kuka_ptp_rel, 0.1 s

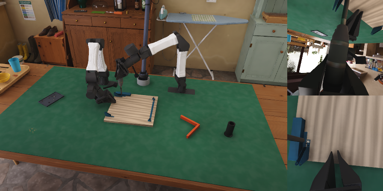R joints 8 14 122 49 60 81, 313 -141 29, -14 48 -87, 96 27 -1, 12. L joints 69 2 110 7 97 3, 248 -132 178, 43 -77 -48, 88 48 0, 35. Camera 1441 267 916, -80 -15 -58, -18 98 0

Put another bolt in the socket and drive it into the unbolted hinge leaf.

R: GRIP(12.4)
L: PTP_REL {A1 -0.01, A2 0.00, A3 -0.17, A4 0.23, A5 0.00, A6 0.00}
L: GRIP(25.1)
